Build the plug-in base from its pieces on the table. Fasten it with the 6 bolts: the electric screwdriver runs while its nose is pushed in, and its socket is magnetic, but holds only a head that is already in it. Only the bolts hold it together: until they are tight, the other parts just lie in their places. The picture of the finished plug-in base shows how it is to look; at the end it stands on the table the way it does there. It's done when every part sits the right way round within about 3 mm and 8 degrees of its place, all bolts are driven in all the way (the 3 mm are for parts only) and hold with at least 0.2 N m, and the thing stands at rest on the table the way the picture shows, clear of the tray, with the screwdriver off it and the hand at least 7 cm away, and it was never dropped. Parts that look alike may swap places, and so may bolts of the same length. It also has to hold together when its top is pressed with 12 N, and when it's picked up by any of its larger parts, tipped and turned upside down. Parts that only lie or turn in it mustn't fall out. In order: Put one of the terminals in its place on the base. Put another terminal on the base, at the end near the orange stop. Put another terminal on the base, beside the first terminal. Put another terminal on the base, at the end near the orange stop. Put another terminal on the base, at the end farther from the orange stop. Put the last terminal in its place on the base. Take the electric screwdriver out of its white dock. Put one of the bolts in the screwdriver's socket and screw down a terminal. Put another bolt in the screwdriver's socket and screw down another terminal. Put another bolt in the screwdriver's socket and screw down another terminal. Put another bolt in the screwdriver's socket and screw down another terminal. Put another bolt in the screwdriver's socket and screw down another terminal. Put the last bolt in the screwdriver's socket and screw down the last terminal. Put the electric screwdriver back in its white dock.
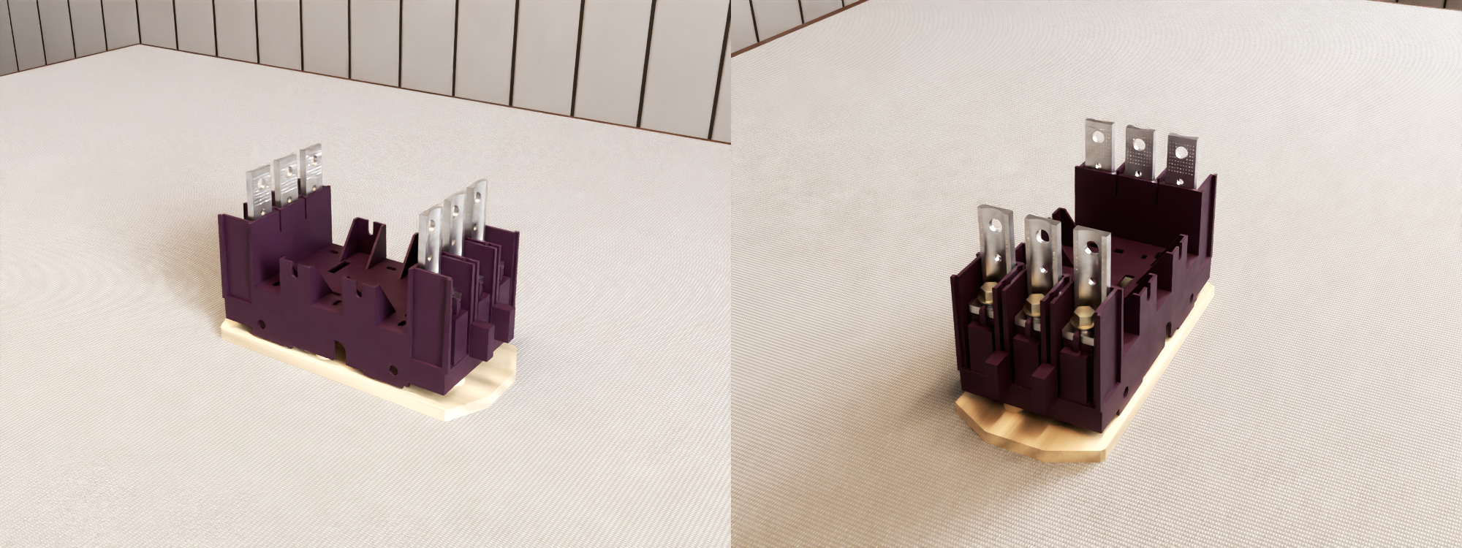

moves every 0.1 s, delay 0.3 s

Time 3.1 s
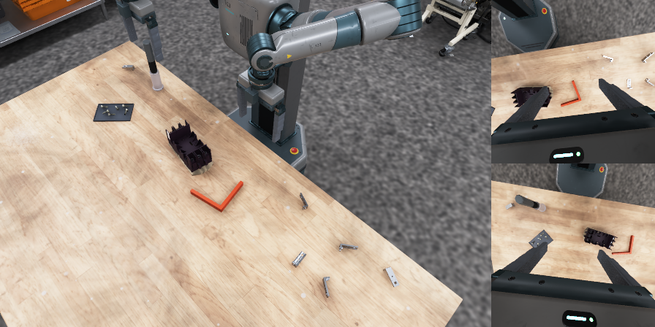C554 R427680492500600501569500428128e385651555 L515706433500600500569500428128e597625452

R500499502 L500499502
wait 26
L500498501
R500496501 L500496501
R500491501e500493499 L500490501e498491499
R500483502 L500483501e498484499
R501476502e500477499 L500475502e498475498
R501469502e500471499 L501469502e498469498
R500463502e500465499 L500463502e498463498
R500458502e500459499 L500458501e498458498
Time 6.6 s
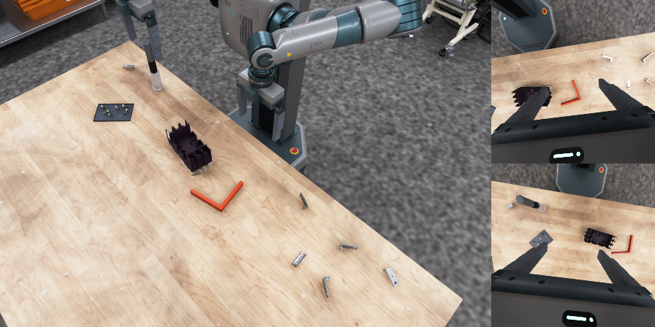C554 R427678492500600501569500428128e385649555 L515704433500600500569500428128e597623452

R500454502e499455499 L500454501e498453497
R500452502e498452498 L500451501e498449496
R500450502e497451497 L501450502e499447494
R500451501e495451496 L501450502e499445491
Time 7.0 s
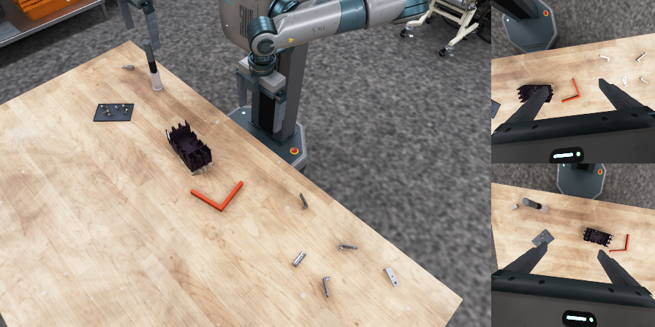C554 R427668492500600500569500428128e386639556 L515694433500600500569500428128e597613452

R500453501e494452495 L500452502e500445488
R501456501e492454495 L500455502e501446486
R501460502e490458494 L500460502e501449484
R500466502e489463494 L501466502e502453482
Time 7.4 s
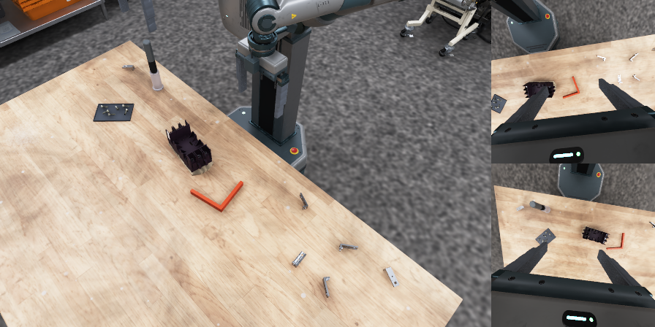C554 R427653492500600500569500428128e387624557 L515679433500600500569500428128e596600455

R500473502e488470493 L501473502e502459481
R500481501e487478493 L501481502e502466481
Re488486493 Le502475482
Re490493494 Le501482484
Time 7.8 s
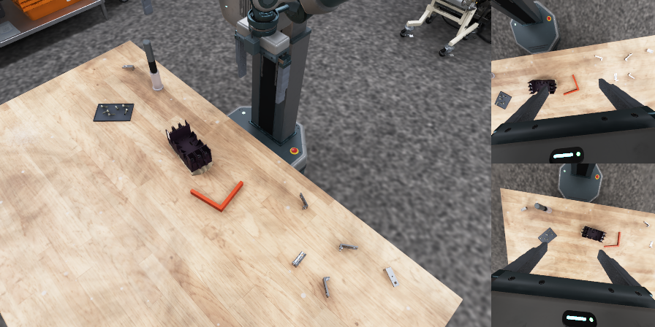C554 R427640492500600500569500428128e388612557 L515666433500600500569500428128e596589456

R500498502
hold
hold
hold
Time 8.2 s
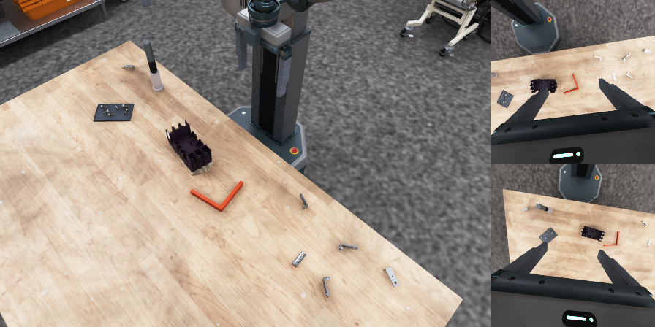C554 R427636492500600500569500428128e386606556 L515661433500600500569500428128e597582454

hold
hold
L500498501
B499503500
B495511500
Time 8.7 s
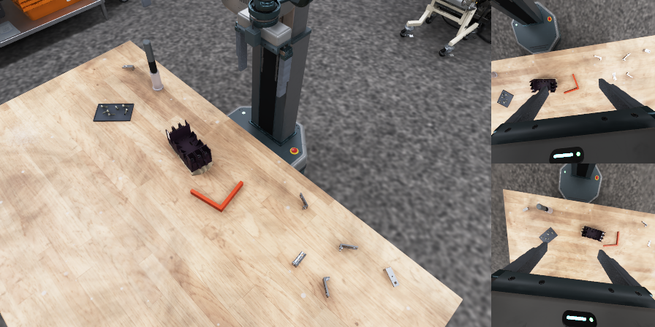C554 R427636492500600500569500428128e385606556 L515661433500600500569500428128e597581452

B490522500
B485534500
B480545500
B477553500
